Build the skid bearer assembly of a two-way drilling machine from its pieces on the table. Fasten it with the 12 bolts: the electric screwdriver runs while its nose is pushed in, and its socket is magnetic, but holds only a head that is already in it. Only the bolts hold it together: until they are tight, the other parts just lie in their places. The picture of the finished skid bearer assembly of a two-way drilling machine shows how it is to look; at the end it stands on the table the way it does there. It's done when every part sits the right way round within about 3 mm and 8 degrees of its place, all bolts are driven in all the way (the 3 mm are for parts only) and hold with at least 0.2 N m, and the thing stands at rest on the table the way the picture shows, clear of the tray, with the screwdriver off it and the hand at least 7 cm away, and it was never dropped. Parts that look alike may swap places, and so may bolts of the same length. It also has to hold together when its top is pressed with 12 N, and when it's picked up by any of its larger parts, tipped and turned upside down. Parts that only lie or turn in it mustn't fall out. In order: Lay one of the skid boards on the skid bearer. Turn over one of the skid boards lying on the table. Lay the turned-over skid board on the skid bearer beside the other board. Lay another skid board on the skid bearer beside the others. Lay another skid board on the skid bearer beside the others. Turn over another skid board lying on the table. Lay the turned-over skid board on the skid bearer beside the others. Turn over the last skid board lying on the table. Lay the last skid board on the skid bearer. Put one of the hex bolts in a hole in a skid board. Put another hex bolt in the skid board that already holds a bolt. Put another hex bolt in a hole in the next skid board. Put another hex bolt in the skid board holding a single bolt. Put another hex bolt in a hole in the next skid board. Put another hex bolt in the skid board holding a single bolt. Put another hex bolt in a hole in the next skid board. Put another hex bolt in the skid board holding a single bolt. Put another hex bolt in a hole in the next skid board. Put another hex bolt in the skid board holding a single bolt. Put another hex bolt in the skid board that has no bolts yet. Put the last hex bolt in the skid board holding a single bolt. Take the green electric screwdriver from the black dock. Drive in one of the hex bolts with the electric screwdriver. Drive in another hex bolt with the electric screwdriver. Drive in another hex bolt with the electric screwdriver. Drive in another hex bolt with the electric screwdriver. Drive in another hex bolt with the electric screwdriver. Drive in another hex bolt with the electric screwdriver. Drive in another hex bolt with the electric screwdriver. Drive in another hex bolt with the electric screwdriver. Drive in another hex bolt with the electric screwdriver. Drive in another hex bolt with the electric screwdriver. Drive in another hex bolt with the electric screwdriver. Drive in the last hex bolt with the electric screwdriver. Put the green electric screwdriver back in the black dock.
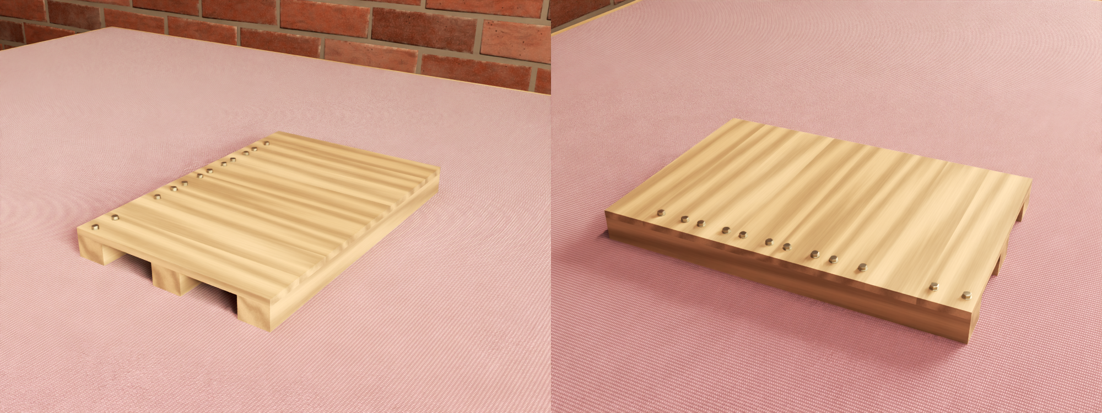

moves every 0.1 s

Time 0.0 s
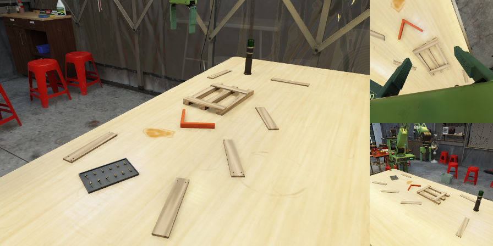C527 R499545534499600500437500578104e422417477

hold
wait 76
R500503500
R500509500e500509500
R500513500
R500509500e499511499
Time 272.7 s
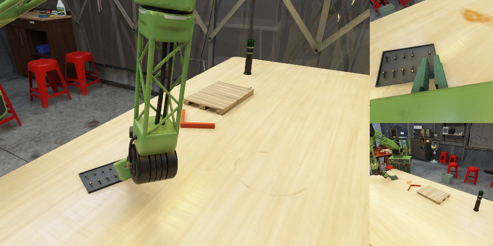C527 R458622422461555574583485554012e486472375

hold
hold
hold
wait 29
R500500501500499500500
R498501503
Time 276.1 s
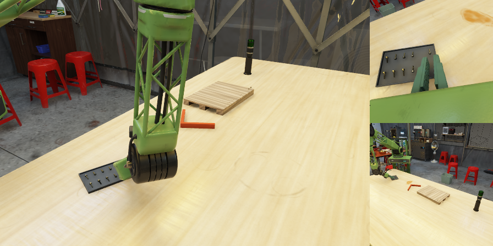C527 R458622422461555574582485555012e485472375

R497501504
R496500504
R496500504
R496501505
R497501505
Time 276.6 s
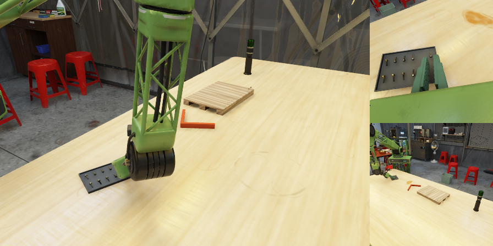C527 R456623424461555574582485555012e486473377

R497501505
R497501505
R496501504
R496501504
R497501504
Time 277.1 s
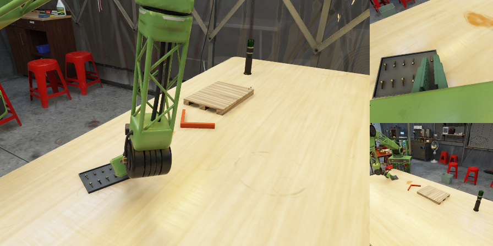C527 R454623427461555574582485555012e487473380

R497501505
R497500504
R496500504
R497502504
R499504502
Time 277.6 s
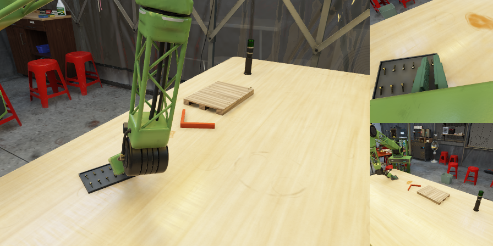C527 R452624429461555574582485555012e487474382

R500505500
R500504500
R500504501
R500504500
R500504500
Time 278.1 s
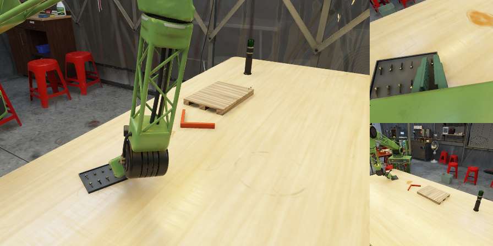C527 R452626429461555574582485555012e488476382

R500500500
hold
hold
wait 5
R500501500500500500488
hold
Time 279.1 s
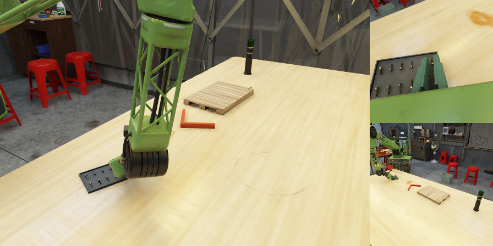C527 R452626429461555574582485555012e488476382

hold
hold
hold
hold
hold
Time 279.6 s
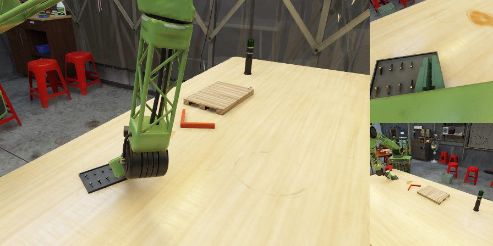C527 R452626429461555574582485555005e488476382

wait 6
R501500501
R502490501500499499500
R504478503500497497500
R514474508501491489500
R526478514502485480500
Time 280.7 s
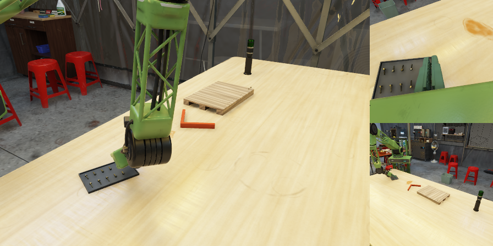C527 R454620430461556573580481558005e484467386

R532481518502481476500
R534482520502480475500
R536486521502480476500
R538491521503480476500
R539496522503479476500
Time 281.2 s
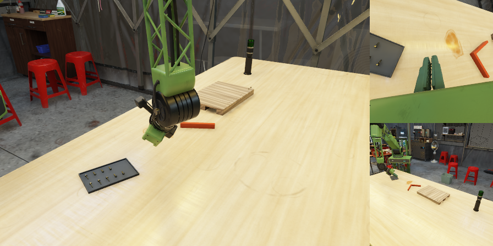C527 R474611441465572560534450579005e475452402

R540499523503478477500
R540501523502477478500
R541502523502477478500
R542502524502477478500
R542502524502478478500
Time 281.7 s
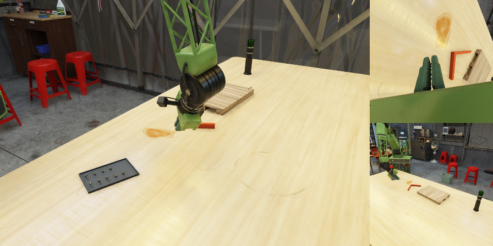C527 R496611453473582550476444579005e473451416

R543503525501477478500
R544502525501477478500
R545502526501477479500
R546502525501476479500
R546503526500476479500
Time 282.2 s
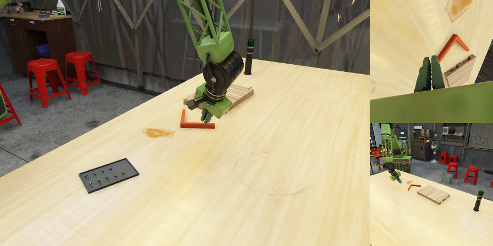C527 R518612465485589544430459559005e473454428

R546504526499477479500
R543504525498478480500
R540505522498479482500
R534505519499483485500
R528505515499487488500
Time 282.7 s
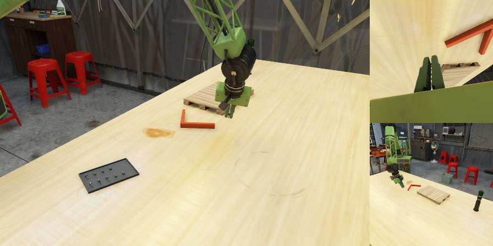C527 R543614480501592538403492521005e476462437

R517502508499492492500
hold
hold
hold
hold
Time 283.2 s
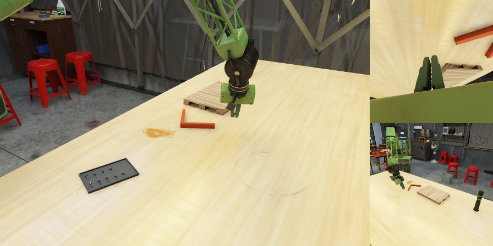C527 R547615482504593538401499514005e476463439

B502503501
B507510503
R500501501 B515521506
B523531509
B529539512
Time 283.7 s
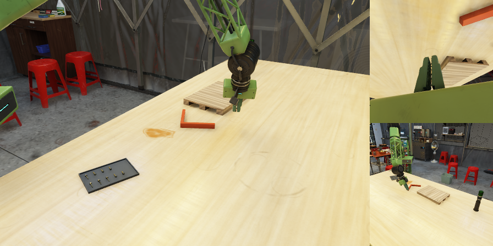C527 R552615497504593538401499512005e481463449

B534545513
B537549514
B539551515
B540550516
B539548515
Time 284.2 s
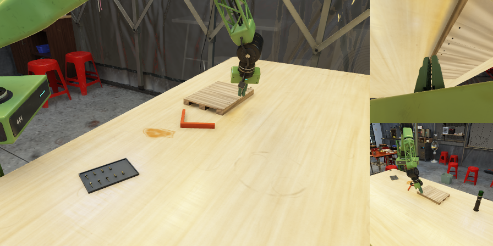C527 R564615538501593538400499506005e495463486

B536543513
B531536511
R500500499501500500500 B524528509
B517520507
R500499499 B509510503
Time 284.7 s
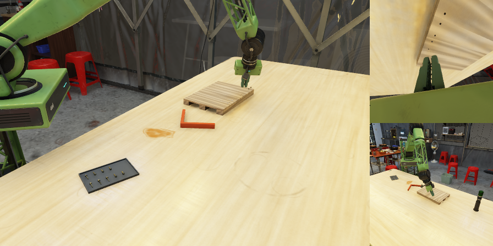C527 R571615563500592538400499503005e506464512

hold
hold
hold
hold
hold
hold
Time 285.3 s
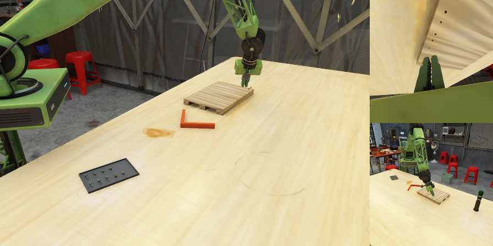C527 R572615563500592538400499503005e506463512

hold
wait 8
R500501499
R500503498
R501504498
R501505497
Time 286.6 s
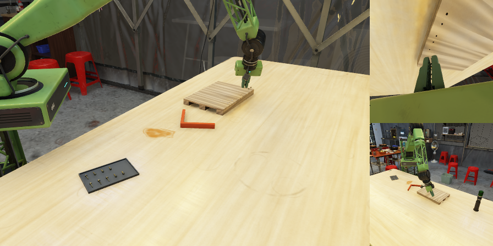C527 R572616563500592538400499503005e507464512

R500505497
R500506498
R500506498
R500506498
R500505498
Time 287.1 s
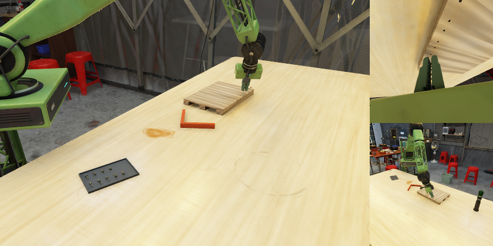C527 R572619561500592538400499503005e508466512

R501505498
R501505499
R500504500
hold
R500501500
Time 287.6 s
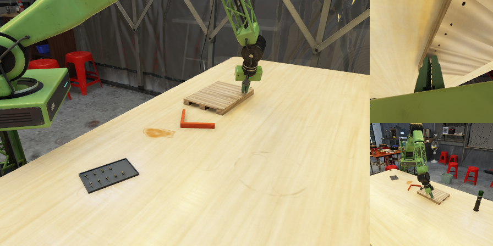C527 R572621561500592538400499503005e509468512

R500501500
R500502500
R501501500
hold
R500500501
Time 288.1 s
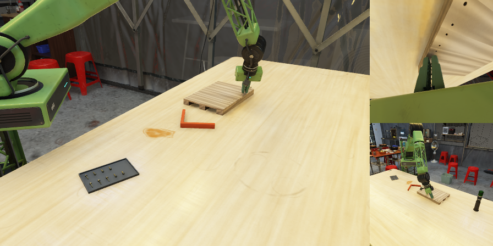C527 R572621561500592538400499503005e509468512

R499501501
R500501500
hold
R500502500
hold
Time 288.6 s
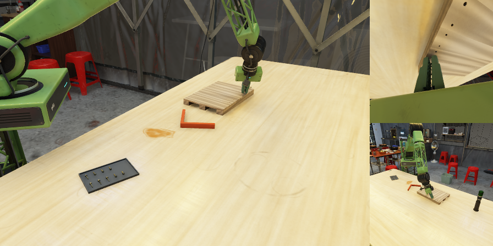C527 R572622561500592538400499503005e509468512

R500502500
R500501500
R500502500
R500502500
R500503500
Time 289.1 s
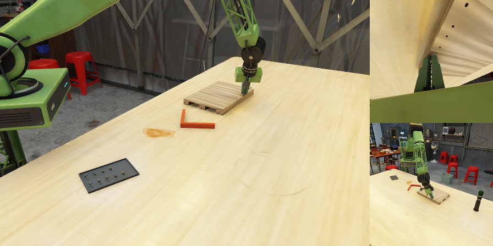C527 R572623561500592538400499503005e510469512

R500503500
R500504500
R500500500
hold
hold
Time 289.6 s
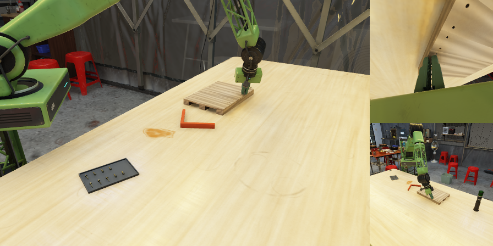C527 R572623561500592538400499503005e510469512

hold
hold
hold
hold
hold
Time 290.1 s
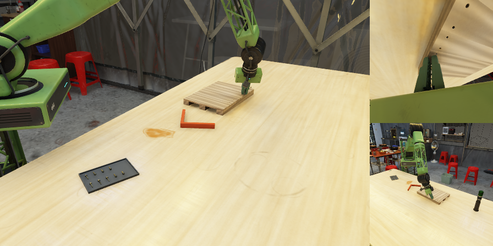C527 R572623561500592538400499503005e510469512

hold
hold
hold
R500500500500500500514
R500500500500500500506
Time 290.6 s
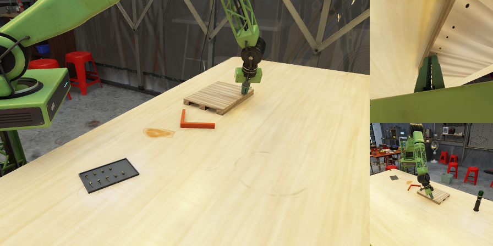C527 R572623561500592538400499503010e510469512

hold
hold
hold
hold
hold
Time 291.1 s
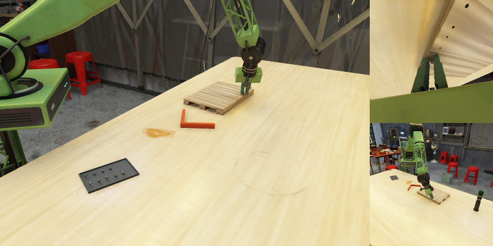C527 R572623561500592538400499503012e510469512

R500500500
R500499500
R499491499500501501500
R496479497500502502500
R485476487499508506500
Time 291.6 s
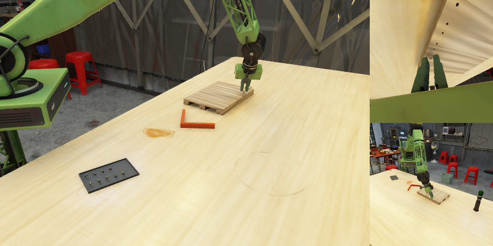C527 R571617560499592538400497506012e508466511

R471483474498516513500
R462491466498520517500
R459492465498522519500
R457494466497523520500
R457496465497523520500
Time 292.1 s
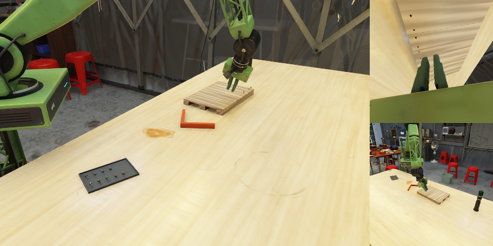C527 R550612542485591538416468543012e504454502

R457498465496523520500
R457499464495523521500
R457500464494523521500
R457501464493523521500
R456499465493523522500
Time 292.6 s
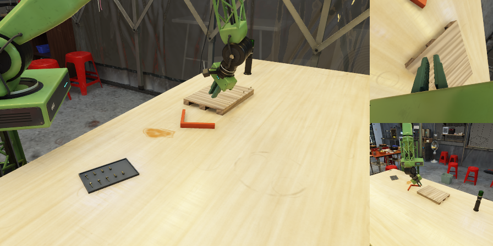C527 R526612523468586539458450576012e504450490

R457499464492523522500
R457498464492523522500
R457498465492523522500
R458498466491523523500
R459499468491522523500
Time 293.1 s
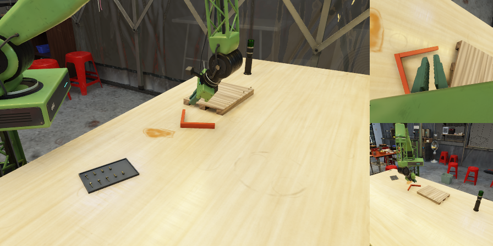C527 R503611505453576544514457589012e507449476

R460500468491521523500
R461503469491521524500
R463505470491521524500
R465506472491519523500
R469505475492517521500
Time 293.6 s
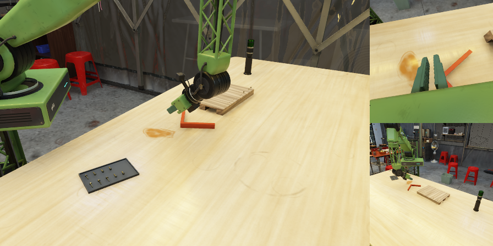C527 R483612490442562553559487580012e513457458

R474505479494514518500
R483502486496509513500
R492501494
hold
R500500500500500500500
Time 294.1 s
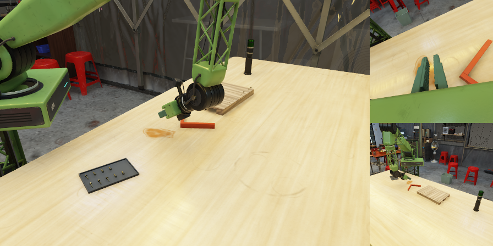C527 R477613485439555557569500573012e517462449

hold
B499498498
B493492492
B483482483
B474471472
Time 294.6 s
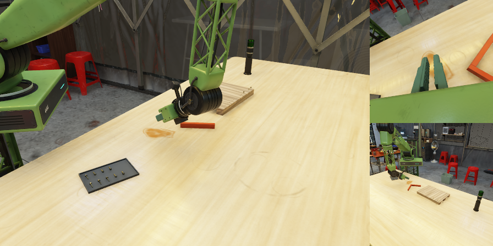C527 R475613475441555559571500570012e514462441

B468462464
B464456458
B462452456
B464451456
B468453459
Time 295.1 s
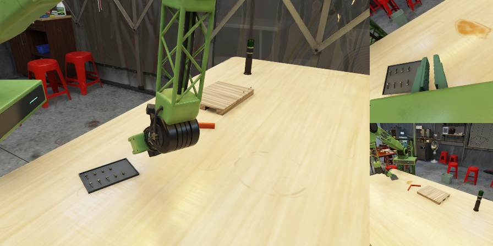C527 R461613428452555568581500558012e495462391

B474458464
B481467472
B488478481
B495490492
hold
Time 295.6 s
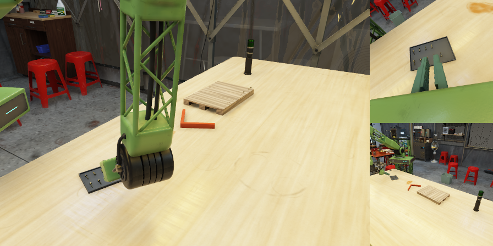C527 R453613406457555571586500552012e482462361

hold
hold
hold
hold
hold
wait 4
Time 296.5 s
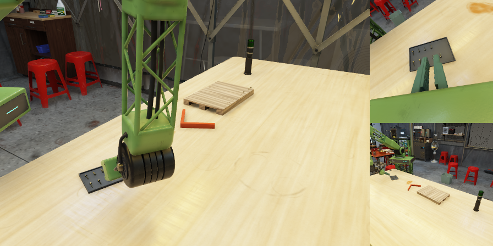C527 R453613406457555571585500552012e482462361

R500506500
R500517500
R500524501
R500522501
R500514501
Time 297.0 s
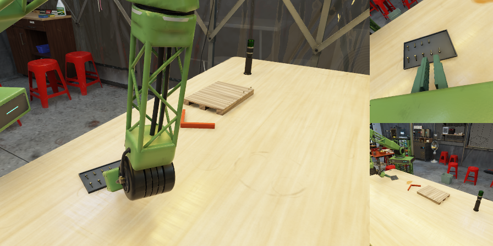C527 R453621407456555571585500552012e487471360

hold
R500501500
hold
hold
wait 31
R499501502500499500500
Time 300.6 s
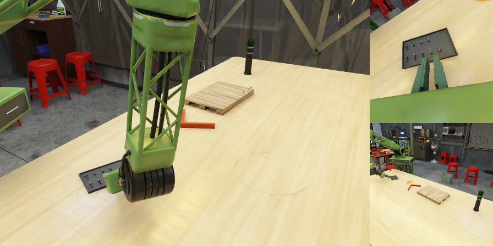C527 R453622407457555571585500552012e487472360

R497501504
R497501505500499500500
R496501504500499500500
R496501504500499500500
R497501504500499500500
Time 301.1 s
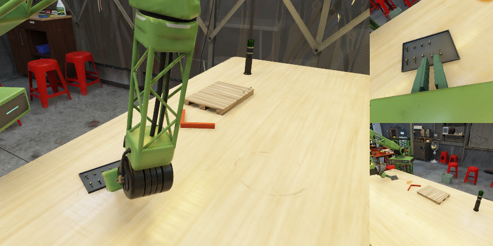C527 R452623409455555570584500554012e488473362

R497501505
R497501505
R497501505
R497501505
R497501505
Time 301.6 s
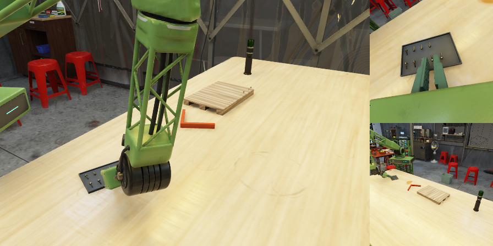C527 R450623412455555570584500554012e489474365

R497500505
R497501504
R497501504
R497502504
R499504502
